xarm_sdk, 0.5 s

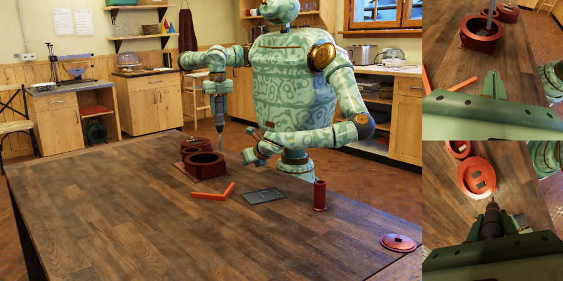R 403 -17 289, 1 -1 -100, -94 33 -1, 36. L 384 121 103, -6 -82 -57, -100 8 -2, 2. Base. Camera 1232 1223 615, -51 -81 -29, -83 55 -6
right.set_servo_cartesian([403.4, -16.9, 288.5, -179.4, -0.1, -109.5])
right.set_gripper_position(275)
left.set_servo_cartesian([384.1, 121.2, 103.2, -178.2, -55.0, -96.1])
left.set_gripper_position(13)
base.move(0.0, 0.0, 0.0)

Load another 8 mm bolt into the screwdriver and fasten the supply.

right.set_servo_cartesian([402.2, 38.0, 310.6, -179.4, 0.0, -109.5])
right.set_gripper_position(198)
left.set_servo_cartesian([397.7, 79.4, 109.5, -179.5, -76.1, -76.5])
left.set_gripper_position(3)
base.move(0.0, -0.2, 0.0)
